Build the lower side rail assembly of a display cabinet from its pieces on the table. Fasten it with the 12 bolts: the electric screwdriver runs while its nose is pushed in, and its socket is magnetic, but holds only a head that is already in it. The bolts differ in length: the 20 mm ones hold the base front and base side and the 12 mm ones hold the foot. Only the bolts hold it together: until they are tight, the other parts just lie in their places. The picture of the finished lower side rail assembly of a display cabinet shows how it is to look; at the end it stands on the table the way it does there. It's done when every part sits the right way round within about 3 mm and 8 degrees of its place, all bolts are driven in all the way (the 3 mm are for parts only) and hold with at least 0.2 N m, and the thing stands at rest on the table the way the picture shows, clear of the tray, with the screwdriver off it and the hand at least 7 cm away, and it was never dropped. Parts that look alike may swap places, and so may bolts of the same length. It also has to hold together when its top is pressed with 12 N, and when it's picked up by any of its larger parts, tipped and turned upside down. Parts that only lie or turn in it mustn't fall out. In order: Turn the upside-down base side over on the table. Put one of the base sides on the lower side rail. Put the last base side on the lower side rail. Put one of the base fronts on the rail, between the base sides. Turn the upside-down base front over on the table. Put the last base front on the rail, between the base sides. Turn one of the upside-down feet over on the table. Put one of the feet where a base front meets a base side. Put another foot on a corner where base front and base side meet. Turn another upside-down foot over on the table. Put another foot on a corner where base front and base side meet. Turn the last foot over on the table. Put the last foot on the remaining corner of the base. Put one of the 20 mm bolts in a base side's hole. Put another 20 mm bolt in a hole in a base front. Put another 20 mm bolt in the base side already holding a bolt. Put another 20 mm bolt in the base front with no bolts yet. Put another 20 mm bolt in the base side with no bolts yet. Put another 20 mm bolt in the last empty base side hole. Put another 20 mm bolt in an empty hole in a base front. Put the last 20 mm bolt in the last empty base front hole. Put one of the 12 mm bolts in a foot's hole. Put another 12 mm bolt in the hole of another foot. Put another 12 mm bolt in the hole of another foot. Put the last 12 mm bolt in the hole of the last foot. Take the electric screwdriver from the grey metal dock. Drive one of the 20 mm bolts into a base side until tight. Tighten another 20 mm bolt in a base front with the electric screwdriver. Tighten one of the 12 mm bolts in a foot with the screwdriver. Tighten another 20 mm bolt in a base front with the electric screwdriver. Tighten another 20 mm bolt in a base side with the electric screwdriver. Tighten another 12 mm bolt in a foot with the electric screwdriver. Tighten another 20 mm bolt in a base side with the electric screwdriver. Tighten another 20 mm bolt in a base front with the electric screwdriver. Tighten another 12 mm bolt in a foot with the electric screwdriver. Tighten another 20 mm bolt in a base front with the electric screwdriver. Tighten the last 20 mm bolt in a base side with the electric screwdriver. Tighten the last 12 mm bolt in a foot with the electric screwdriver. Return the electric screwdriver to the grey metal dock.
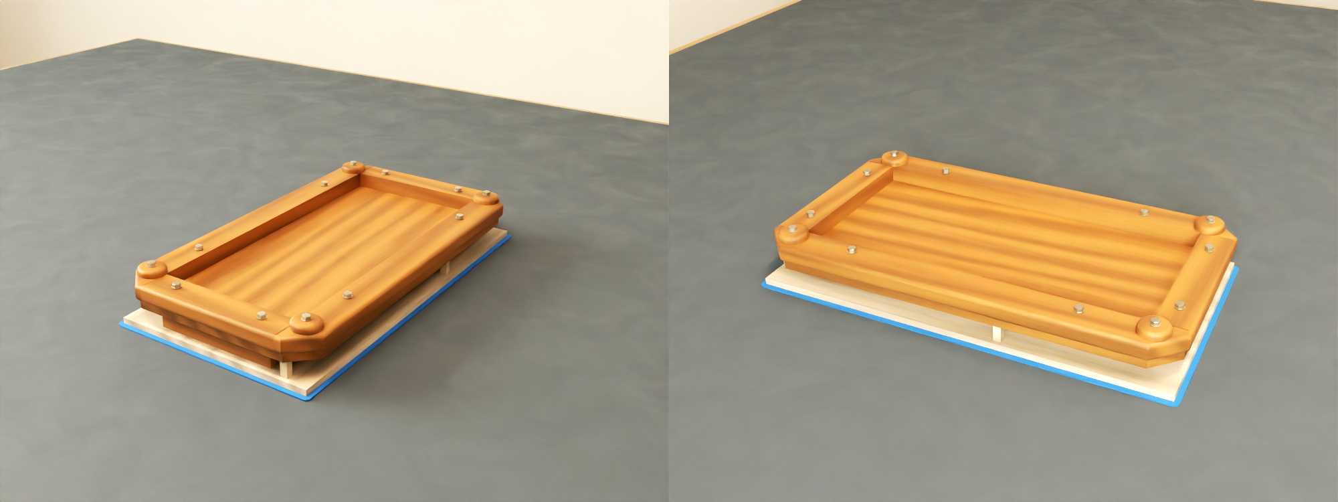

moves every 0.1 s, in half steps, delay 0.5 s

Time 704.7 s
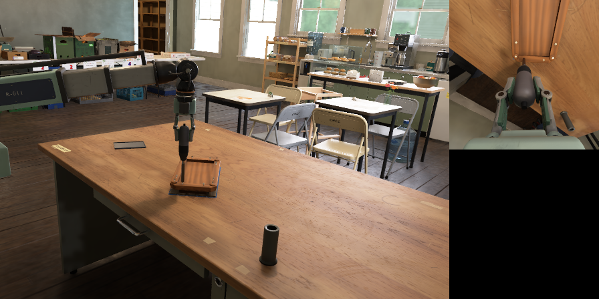C518 R474592560499600500600501507034e449539554

hold
hold
hold
hold
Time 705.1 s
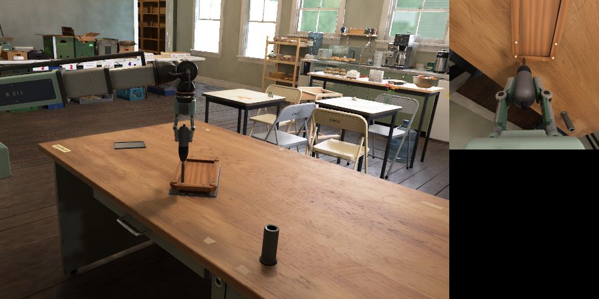C518 R474593560499600500600501507034e449539553

hold
hold
hold
R500502500
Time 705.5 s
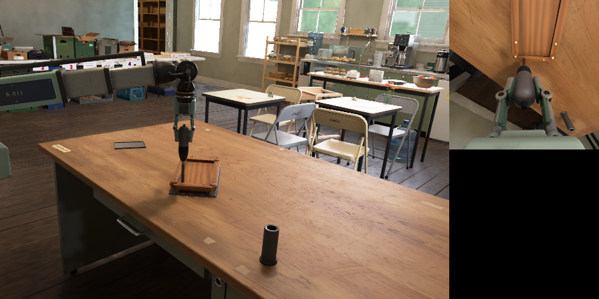C518 R474593560500600500600500507034e449539553

R500508500
R500512500
R500514500
R500512500
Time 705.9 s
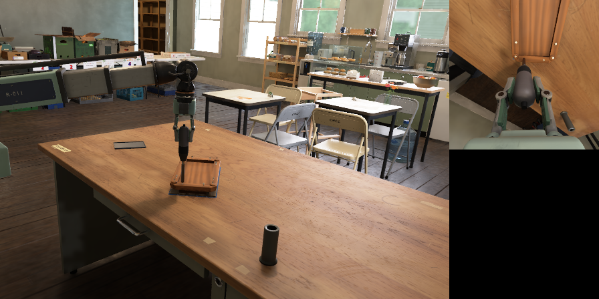C518 R474593560500600500600500507034e449539553

R500510500
R500510500
R500512500
hold
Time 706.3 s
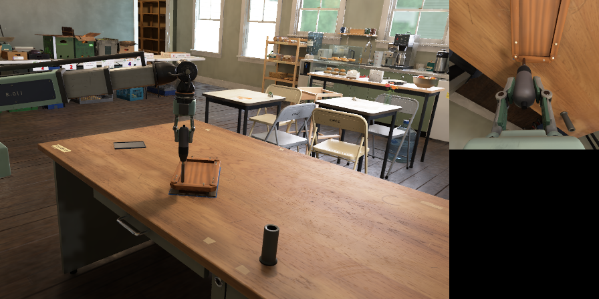C518 R474593560500600500600500507034e449540553

R500514500
hold
hold
R500514500
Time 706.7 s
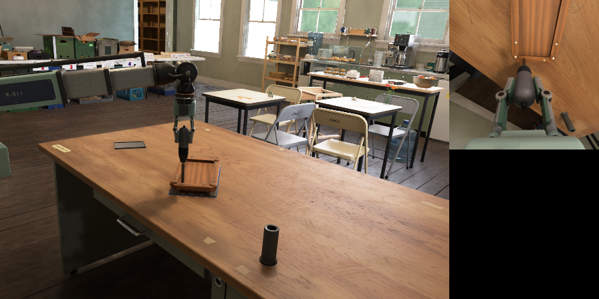C518 R474594560500600500600500507034e449541553

hold
R500514500
hold
R500514500
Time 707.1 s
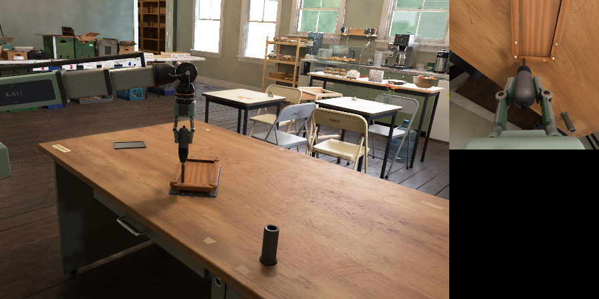C518 R474594560500600500600500507034e449541553

hold
R500516500
hold
R500514500
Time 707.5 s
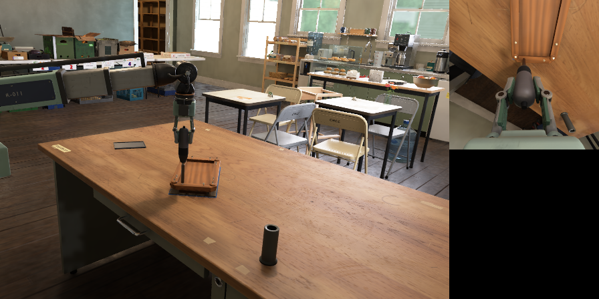C518 R474594560500600500600500507034e449541553

hold
hold
R500514500
hold
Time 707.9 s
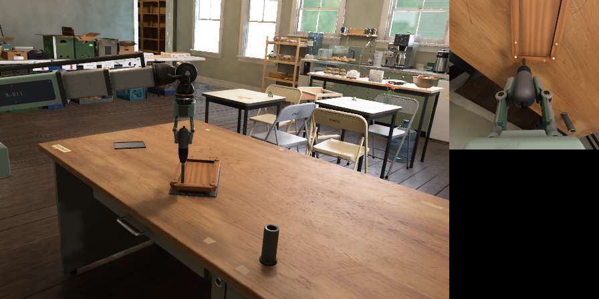C518 R474594560500600500600500507034e449541553

R500516500
hold
hold
hold
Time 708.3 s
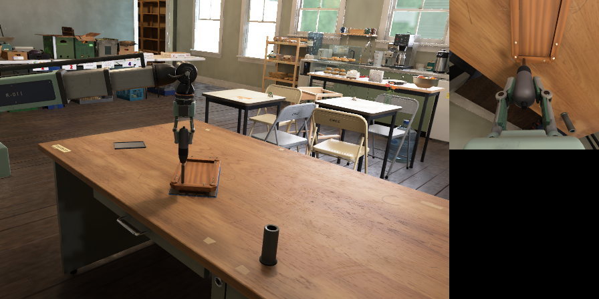C518 R474594560500600500600500507034e449541553

hold
hold
hold
hold
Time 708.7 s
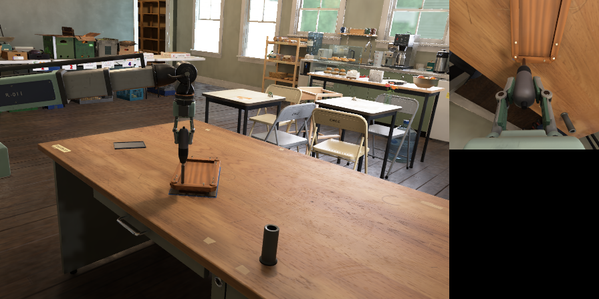C518 R474595560500600500600500507034e449541553

R500514500
hold
R500516500
hold
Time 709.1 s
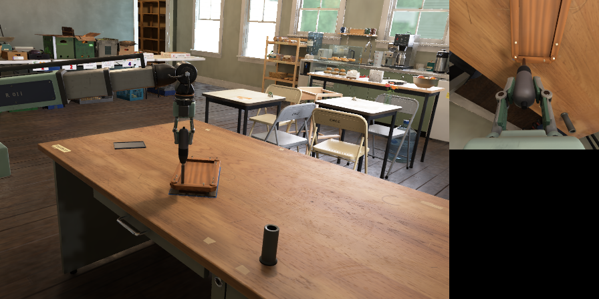C518 R474595560500600500600500507034e449541553

hold
hold
hold
hold
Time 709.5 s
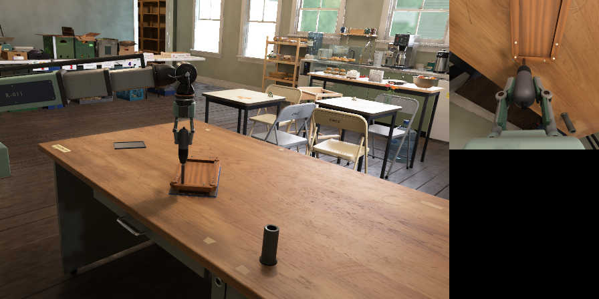C518 R474595560500600500600500507034e449542553

hold
R500516500
hold
hold
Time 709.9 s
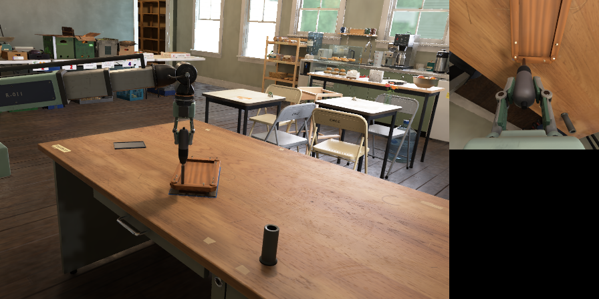C518 R474595560500600500600500507034e449542553

hold
hold
hold
hold
